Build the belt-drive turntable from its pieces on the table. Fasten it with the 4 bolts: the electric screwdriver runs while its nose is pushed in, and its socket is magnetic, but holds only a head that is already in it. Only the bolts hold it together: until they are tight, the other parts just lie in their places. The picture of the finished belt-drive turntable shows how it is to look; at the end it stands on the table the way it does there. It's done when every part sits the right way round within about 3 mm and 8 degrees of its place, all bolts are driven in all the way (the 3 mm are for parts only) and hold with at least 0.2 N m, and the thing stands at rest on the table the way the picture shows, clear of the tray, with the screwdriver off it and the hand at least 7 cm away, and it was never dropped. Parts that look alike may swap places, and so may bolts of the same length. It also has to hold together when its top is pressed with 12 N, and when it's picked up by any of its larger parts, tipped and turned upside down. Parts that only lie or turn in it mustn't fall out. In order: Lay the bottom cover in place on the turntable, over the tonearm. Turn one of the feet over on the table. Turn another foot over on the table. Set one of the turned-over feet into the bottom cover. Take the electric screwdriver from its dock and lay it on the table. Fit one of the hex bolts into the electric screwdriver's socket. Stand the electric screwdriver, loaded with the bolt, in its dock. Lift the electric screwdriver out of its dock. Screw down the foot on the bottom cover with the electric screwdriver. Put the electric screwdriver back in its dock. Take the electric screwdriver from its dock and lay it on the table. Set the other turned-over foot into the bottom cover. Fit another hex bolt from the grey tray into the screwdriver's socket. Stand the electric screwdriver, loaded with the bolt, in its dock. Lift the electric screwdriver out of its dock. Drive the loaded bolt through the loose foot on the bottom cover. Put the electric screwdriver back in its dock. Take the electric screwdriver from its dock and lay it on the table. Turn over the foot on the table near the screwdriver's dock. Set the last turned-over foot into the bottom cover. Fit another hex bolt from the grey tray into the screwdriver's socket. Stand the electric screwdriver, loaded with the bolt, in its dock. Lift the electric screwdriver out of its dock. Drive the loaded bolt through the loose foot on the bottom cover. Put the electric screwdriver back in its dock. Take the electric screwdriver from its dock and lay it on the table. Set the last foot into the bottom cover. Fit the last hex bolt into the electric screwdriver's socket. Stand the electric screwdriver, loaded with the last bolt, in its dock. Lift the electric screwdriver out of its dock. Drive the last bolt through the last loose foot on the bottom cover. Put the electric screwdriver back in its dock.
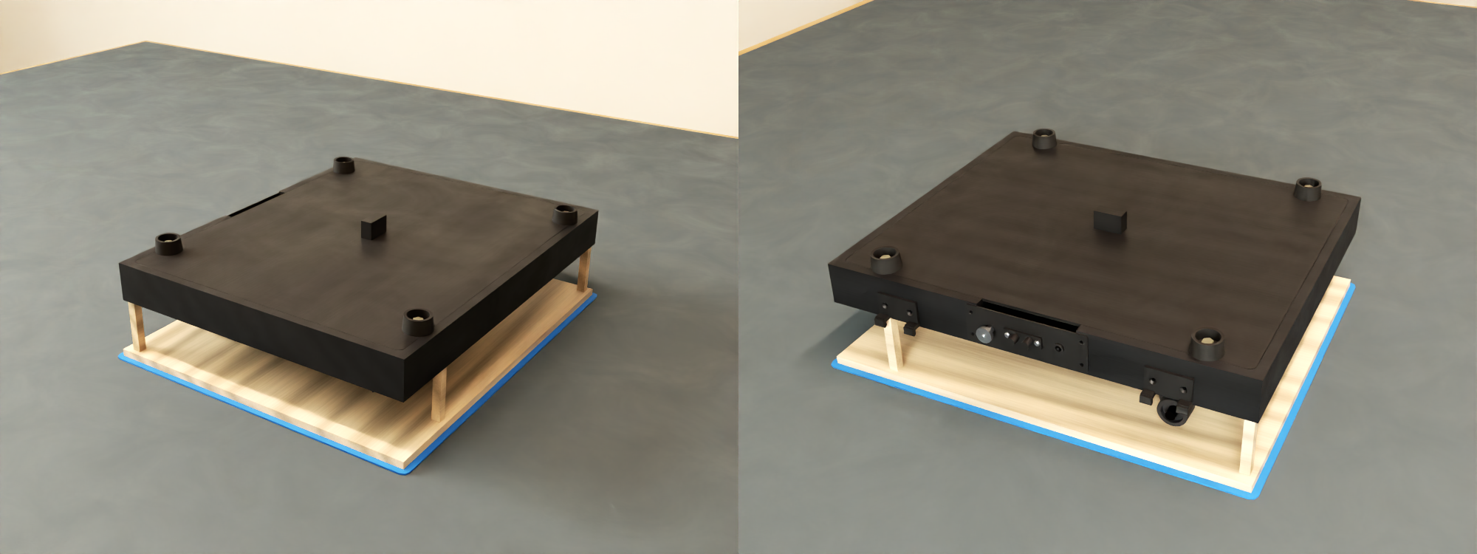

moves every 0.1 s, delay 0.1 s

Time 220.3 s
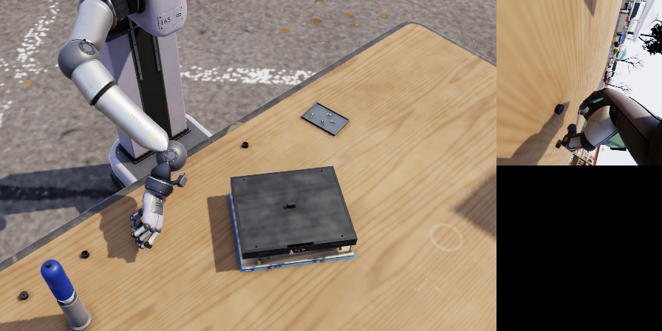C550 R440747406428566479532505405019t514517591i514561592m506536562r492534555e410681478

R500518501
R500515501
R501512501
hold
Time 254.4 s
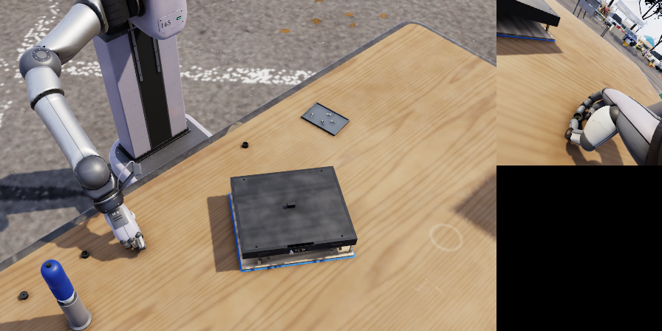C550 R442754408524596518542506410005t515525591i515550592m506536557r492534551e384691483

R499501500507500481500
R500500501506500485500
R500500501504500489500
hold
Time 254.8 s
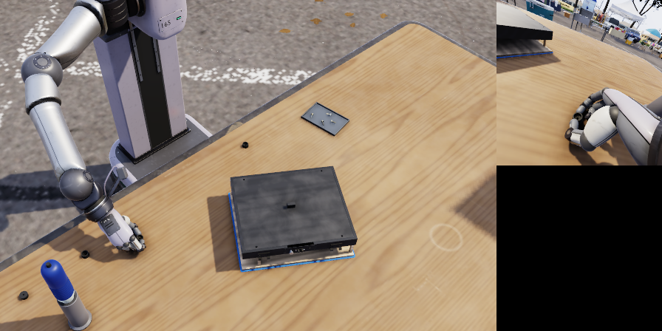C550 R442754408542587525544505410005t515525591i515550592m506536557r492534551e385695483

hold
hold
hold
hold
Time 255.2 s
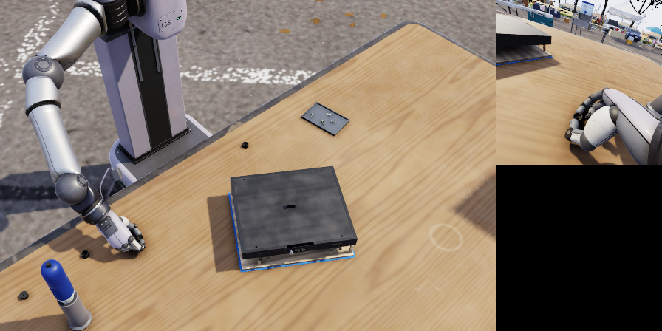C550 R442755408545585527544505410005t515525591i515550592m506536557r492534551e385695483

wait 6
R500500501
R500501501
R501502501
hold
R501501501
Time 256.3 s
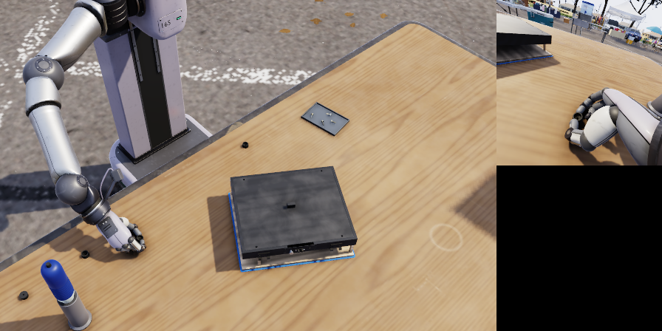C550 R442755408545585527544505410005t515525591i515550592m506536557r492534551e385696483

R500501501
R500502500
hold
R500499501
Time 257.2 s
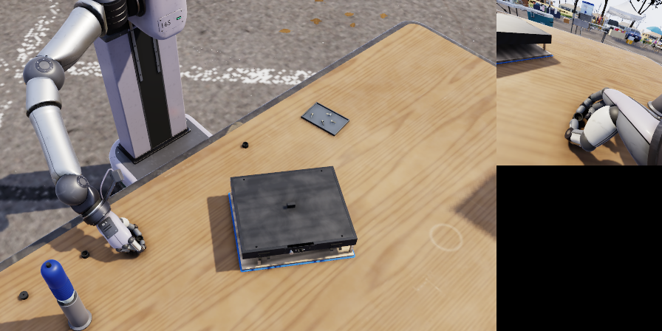C550 R442755408545585527544505410005t515525591i515550592m506536557r492534551e385696483

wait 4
Rt500502499
Rt500501500i500499500
Rt500499500i500501500
Rt500497500i500503500
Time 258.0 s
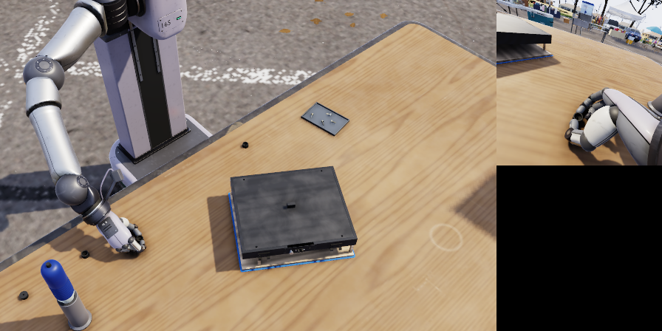C550 R442755408545585527544505410006t515524591i515550592m506536557r492534551e385696483

Rt500496500i500504500
Rt499495500i499506500
Rt499495500i498511500m500500502r500500502
Ri498511500m500500504r500500503
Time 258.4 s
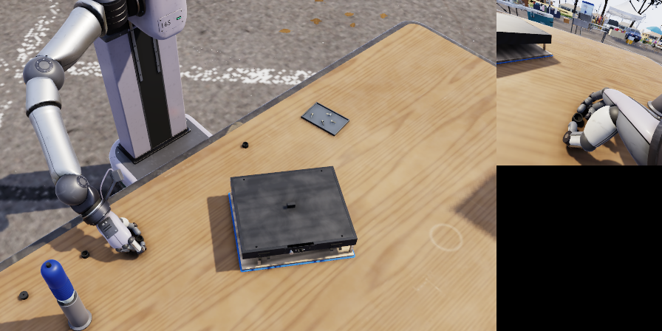C550 R442755408545585527544505410015t514519591i514557591m506536558r492534552e385696483

Ri499509500
Ri499506500r500500502
Rm500500501
R501498500
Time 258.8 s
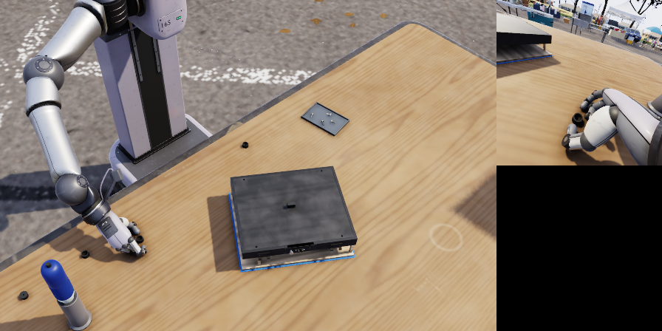C550 R442755408545585527544505410021t514517591i513565591m506536561r492534555e385696483

R501495500i500501501
R501490500i500500501
R501484501i500498501m500500501
R500480502i500496500
R500478502
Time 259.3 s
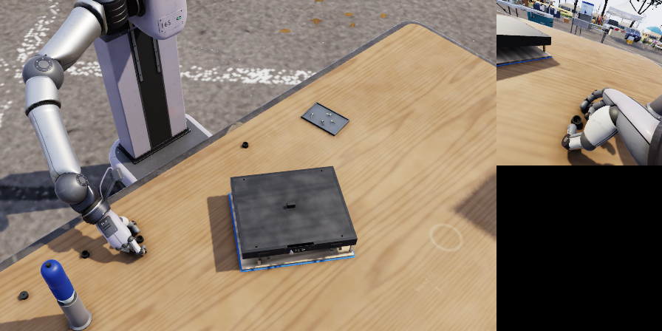C550 R442753408545585527544505410021t514517591i513564592m506536562r492534555e384694483

R500484502
Ri500499500
hold
hold
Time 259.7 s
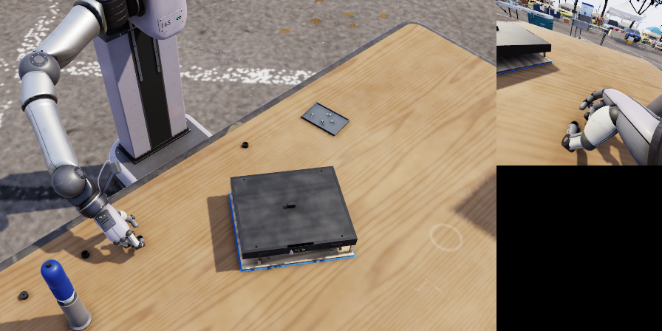C550 R442748408545585527544505410019t514517591i514562592m506536563r492534555e383693484

hold
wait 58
R500498501500500501500t500501500i500499500
R500497500499499502500t500505498i501495498m500500499
R500496499497497505500t501511497i502489496m500500497r500500498
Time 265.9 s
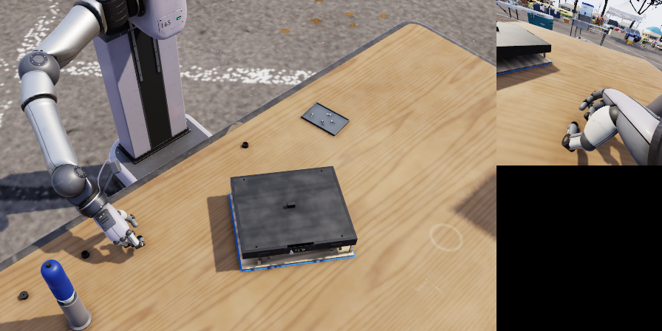C550 R442748408544586527544505410017t514519590i514560591m506536562r492534555e383692484

R499494498495494508500t500501500i500500501m500500499r499500500
R498493498493492511500t500497501i499504502m500500501r500500501
R496491497491489515500
R495490496489488517500
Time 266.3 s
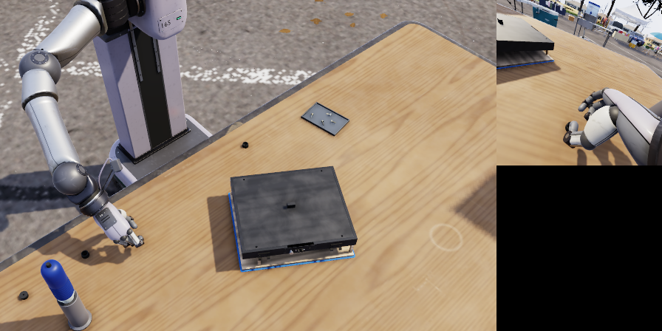C550 R441746407534591524550504413015t514520590i514559592m506536562r492534555e384691483

R495489495489487518500
R496489495489487518500
R497489495490488517500
R498491497491489515500
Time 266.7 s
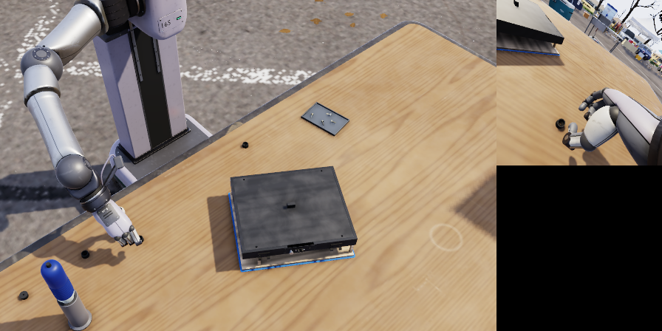C550 R439744405514598516560505420016t514519590i514560592m506536562r492534555e387688482

R498493498493492512500
R499495499495494508500
R500497500497496505500
R500497500
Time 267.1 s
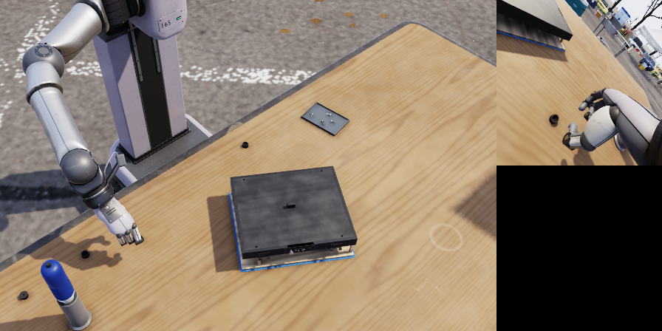C550 R438742404503599511566506425016t514519590i514560592m506536562r492534555e388686482

hold
hold
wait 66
R502503503
R504508505
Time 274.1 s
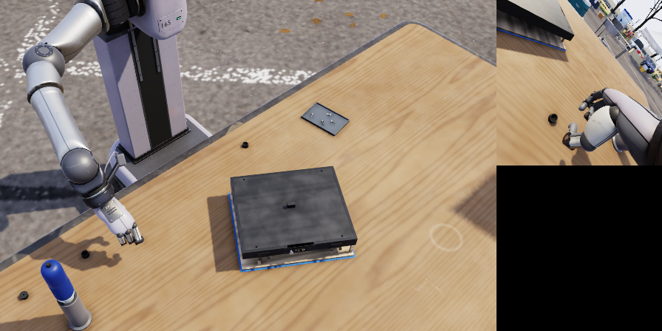C550 R438742404502599510566506425016t514519590i514560592m506536562r492534555e388686482

R506515508499501500500
R507520511
R507522512
R506523511
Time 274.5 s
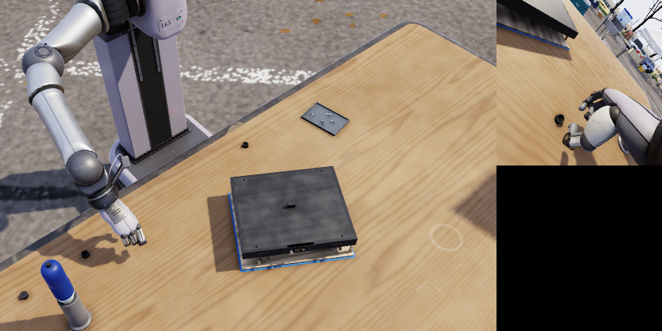C550 R440747406502600509566506425016t514519590i514560592m506536562r492534555e387687482

R504521508
R502518505
R501514503
R501510502
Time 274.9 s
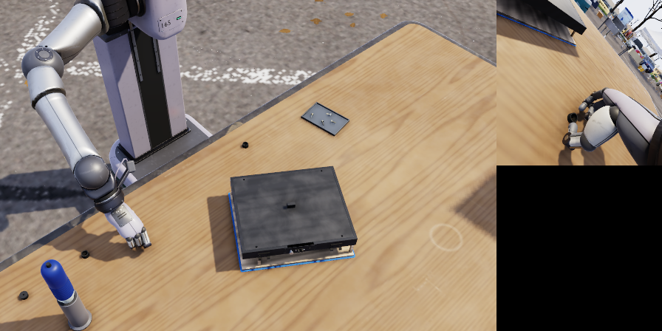C550 R441753408502600509566506425016t514519590i514560592m506536562r492534555e387689482

R501507502
hold
hold
hold
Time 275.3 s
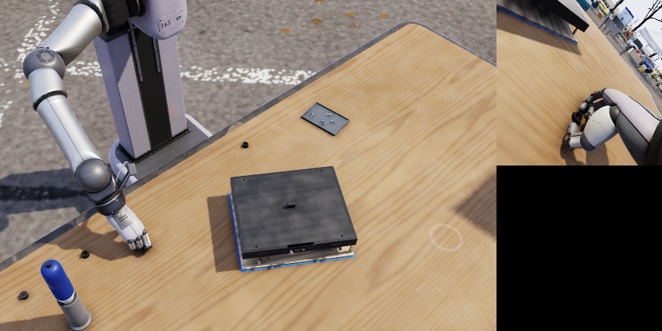C550 R441755408502600509566506425016t514519590i514560591m506536562r492534555e387689482

hold
hold
hold
R500500501
hold
hold
hold
hold
hold
hold
hold
hold
hold
hold
hold
hold
hold
hold
hold
hold
Ri500500501
hold
hold
hold
hold
hold
hold
hold
hold
hold
hold
hold
hold
hold
hold
hold
hold
hold
hold
hold
hold
hold
hold
Ri499500500
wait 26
Ri500500501
hold
hold
hold
hold
hold
hold
hold
hold
hold
hold
hold
Ri499500500
R501501499
Rt500505500i500495500
hold
R501500500i500495500
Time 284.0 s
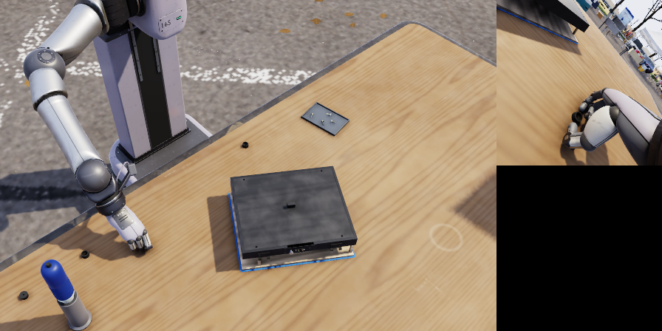C550 R441755408502600509566506425013t514521590i514557591m506536562r492534555e388689482

Ri501495500
hold
Rt500502500i500496500
Rt500503500i500496501
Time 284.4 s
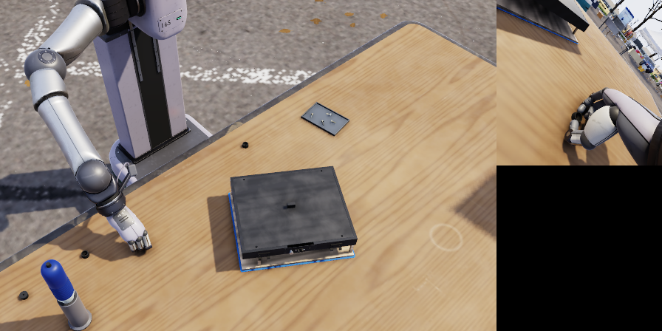C550 R441756408502600509566506425007t514524590i515552591m506536562r492534555e388689482

Rt501499500i500500501
Rt500501499i500498499m500500499r500500499
Rt501502498m500500497r500500497
Rt500504498i500496498
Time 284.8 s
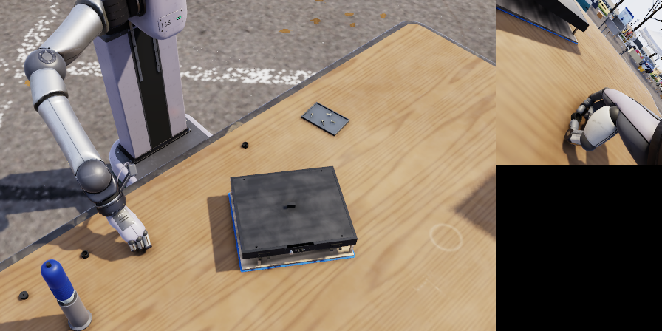C550 R441755408502600509566506425006t514525590i515551591m506536562r492534555e388689482

Rt500503499m500500497
Ri501496499m500500497r500500498
Rr500500498
Rm500500497r500500498
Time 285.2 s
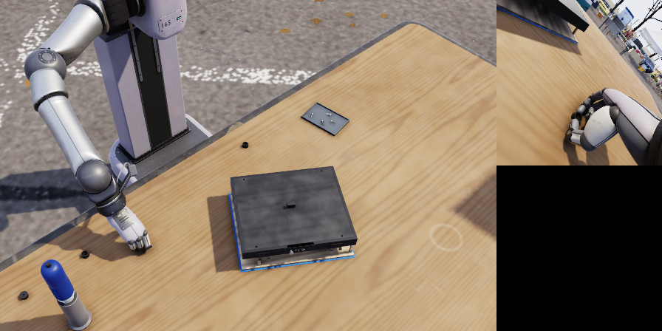C550 R441755408502600509566506425006t514525590i515551591m506536558r492534552e388689482

Rr500500498
Rm500501498r500501498
hold
hold
hold
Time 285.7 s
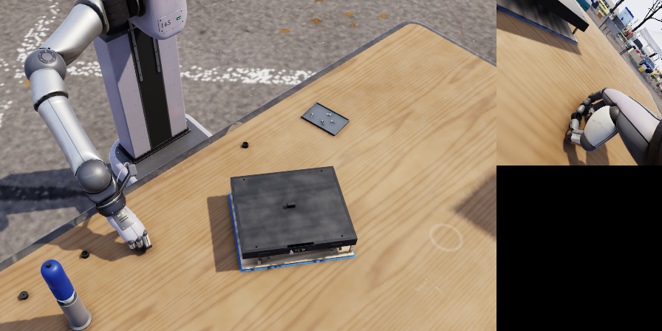C550 R441755408502600509566506425006t514525590i515551591m506537555r492535549e388689482

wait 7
R500498501
R501492501t500502500i500497499m500500501
R502484502t500501500r500500501e496498502
R504471502i500498499m500499502r500500502
R505459503m500499502
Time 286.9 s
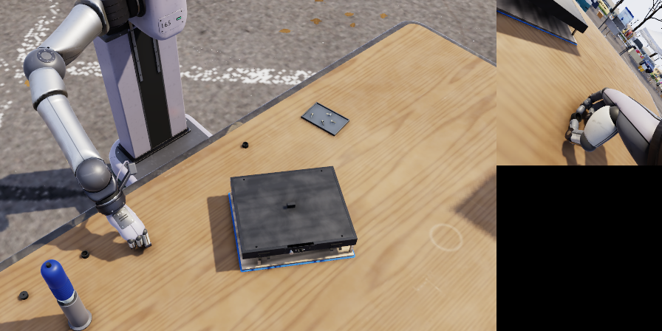C550 R442752408502600509566506425006t514525591i515550592m506537556r492535550e387689482

R507446503m500500502r500499502
R511439506t500501500m500500502
R520438511
R531444518r500500501e502482501
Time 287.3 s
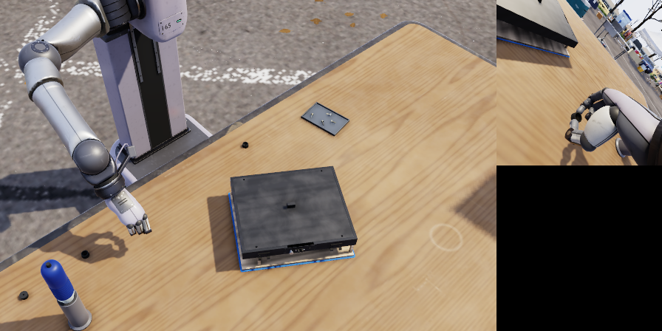C550 R445736409502600509566506425006t514525591i515550592m506537558r492534552e386683483

R544459525t500501499i500499499m500500501
R553475530
R560489533
R562496533e524491493
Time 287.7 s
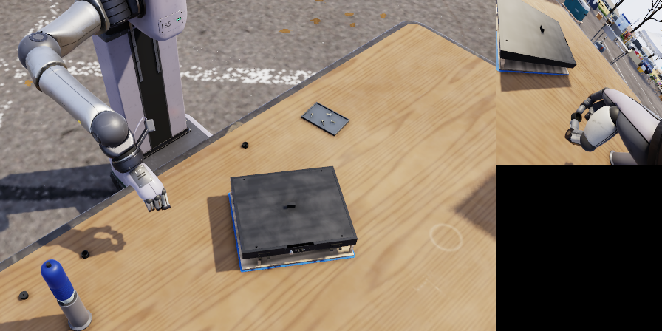C550 R459726417502600509566506425006t514525590i515551591m506537559r492534552e389678483

R563499534
R562500534
R562500533
R560501532
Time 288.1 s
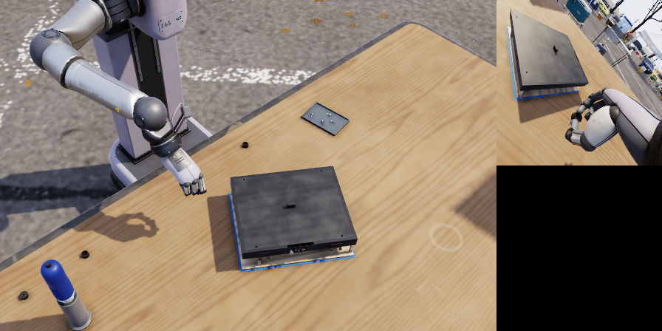C550 R477726427501600509566506425006t514525590i515551591m506537559r492534552e398675481

R556504529
R550509526e535498497
R541515521
R532519516
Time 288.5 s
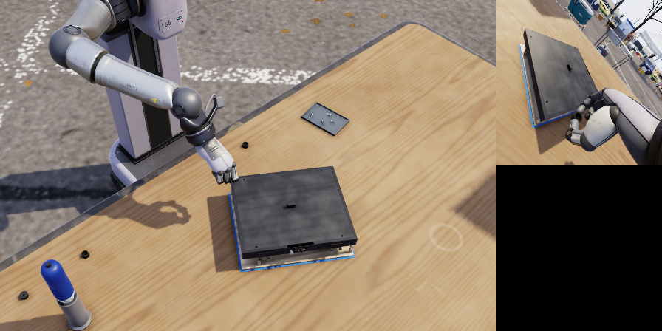C550 R493728435501600509566506425006t514525590i515551591m506537559r492534552e409673480

R521520511
R512518507
R506513504500499499500
hold
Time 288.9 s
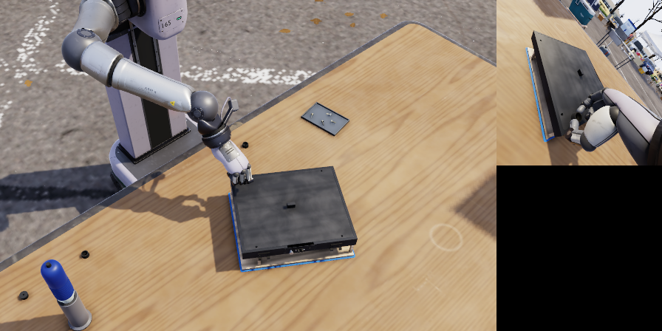C550 R499734437502600509566506425006t514525590i515551591m506537559r492534552e413675480

hold
R500500501500500500500
hold
hold
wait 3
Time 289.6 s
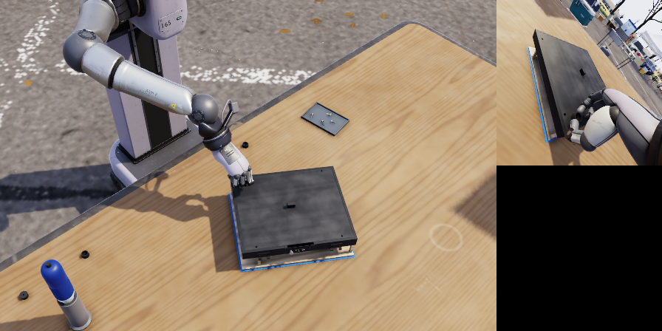C550 R499735437502600509566506425006t514525590i515551591m506537559r492534552e414675480

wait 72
B500501500
B500506500
R501499501 B500512500
B500512500
hold
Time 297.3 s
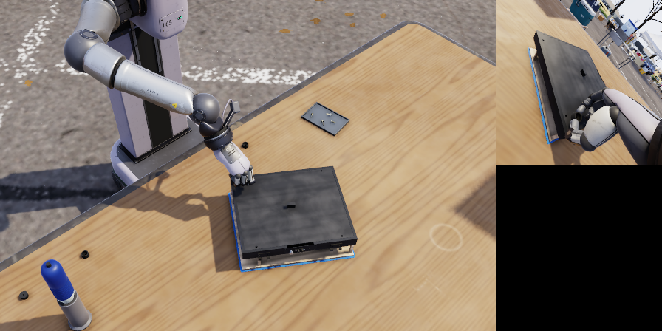C550 R501735439502600509566506425006t514525590i515551591m506537559r492534552e416675482

hold
hold
hold
hold
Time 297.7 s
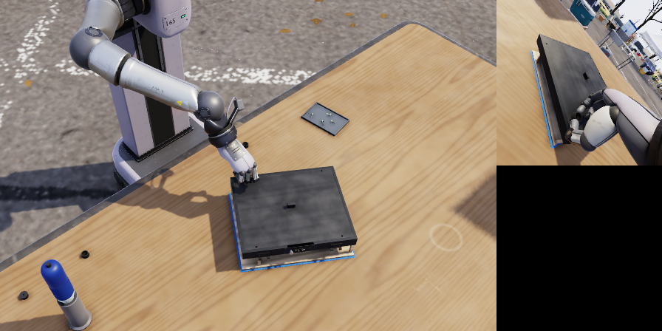C550 R502735439502600509566506425006t514525590i515551591m506537559r492534552e417675482

hold
hold
hold
hold
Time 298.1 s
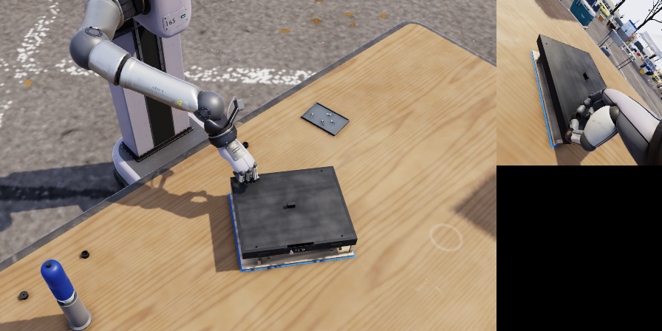C550 R502735440502600509566506425006t514525590i515551591m506537559r492534552e417675482

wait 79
R500500501
R500504501
R500508501e500510500
R500511501
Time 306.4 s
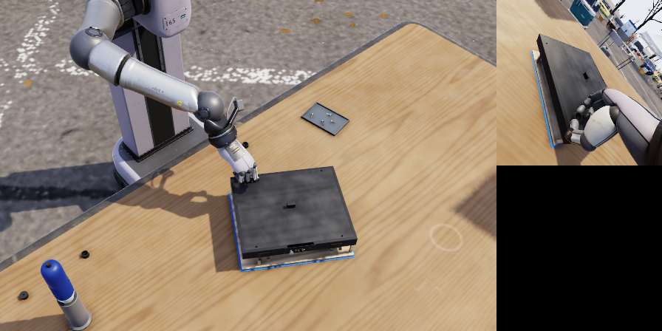C550 R502736440502600509566506425006t514525590i515551591m506537559r492534552e417676482

hold
hold
hold
hold
hold
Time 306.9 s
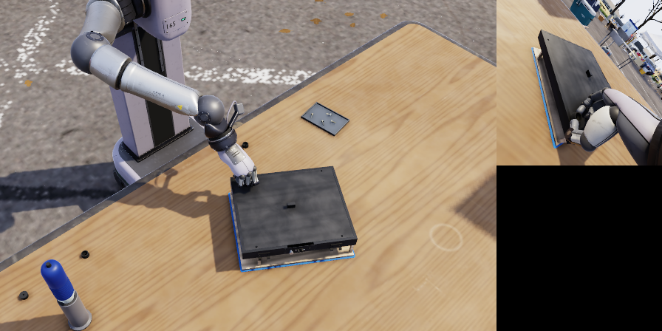C550 R502738440502600509566506425006t514525590i515551591m506537559r492534552e417678482

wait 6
Ri500499500
Ri500499500
Rt500498500i500502500
Rt500497500i500503500
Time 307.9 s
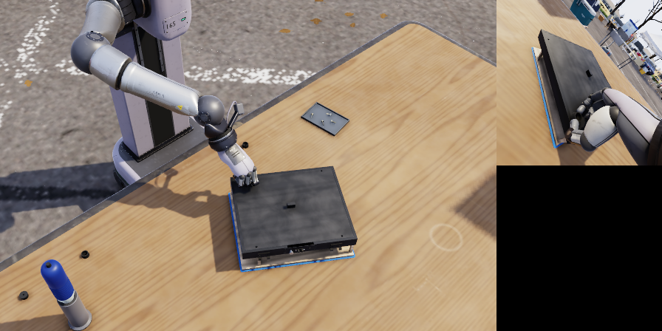C550 R502738440502600509566506425007t514525590i515551592m506537559r492534552e417678482

Rt500495501i500504500
Rt499493501i499508500m500500501r500500501
Rt499496500m500500502r500500502
Rm500500502
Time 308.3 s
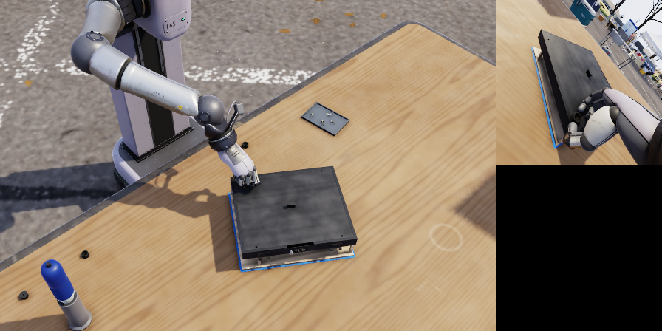C550 R502738440502600509566506425017t514518591i514559592m506536560r492534553e417678482

Rm500500502r500500502
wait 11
R500498501
R500494501
R500487501e500490500
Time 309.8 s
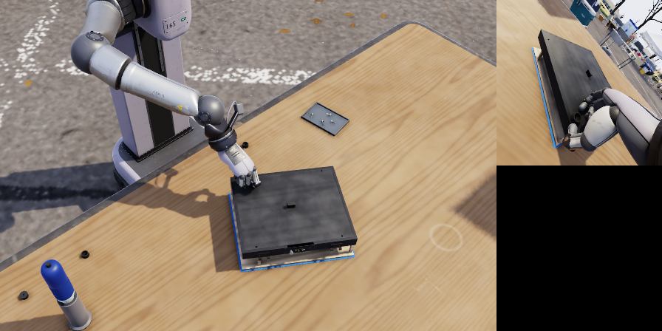C550 R502738440502600509566506425018t513518591i514560592m506536562r492534555e417678482

R500482501
R501482502e500483500
hold
hold
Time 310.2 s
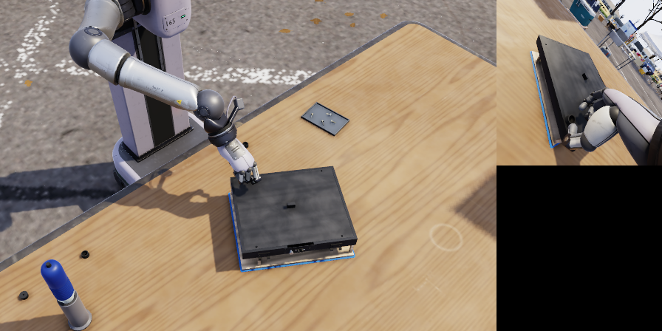C550 R502733440502600509566506425018t513518591i514560592m506536562r492534555e417674482

hold
R500499501
hold
hold
hold
hold
hold
hold
hold
hold
R500499501
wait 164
R500498501
R500493501
R500487501
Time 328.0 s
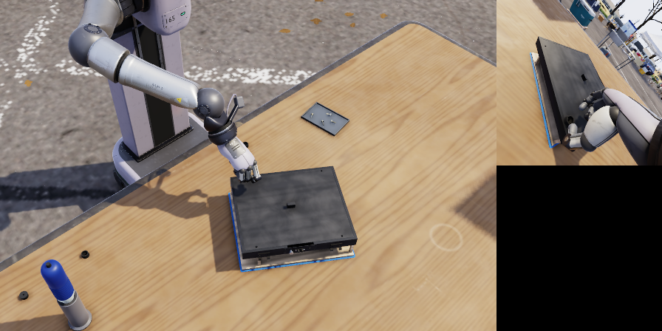C550 R502733440502600509566506425018t513518591i514560592m506536562r492534555e417673482

R500477501
R500467502
R500457501
R500450500
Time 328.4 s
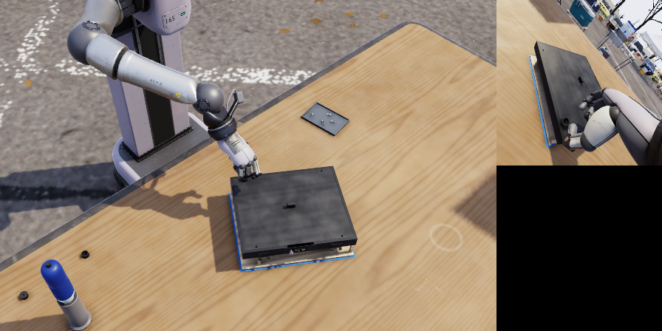C550 R502726440502600509566506425018t513518591i514560592m506536562r492534555e416670483

R500450500e500486504
R500455501
R500464501
R501472502
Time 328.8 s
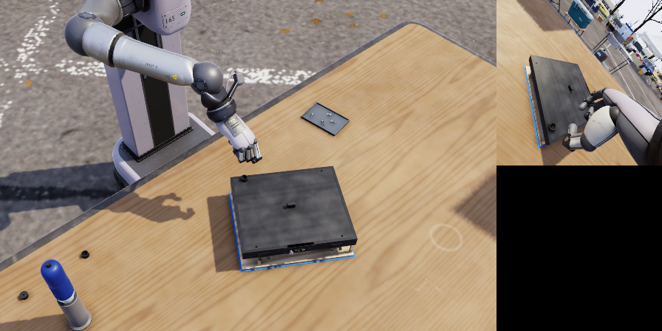C550 R502712439502600509566506425018t513518591i514560592m506536562r492534555e416666484

R501483502
hold
R500496501
hold
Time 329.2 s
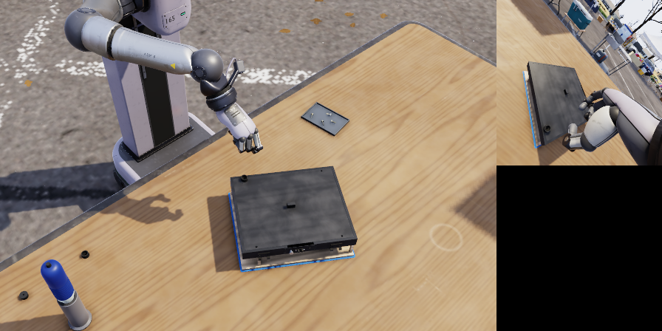C550 R502707439502600509566506425018t513518591i514560592m506536562r492534555e416664485

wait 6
Rt501499502i500502503m499500502
Rt501494508i500509509m499501513r500498507
Rt501483513i501519513m498513531r499504527
Rt501476510i502521509m498540539r497530544
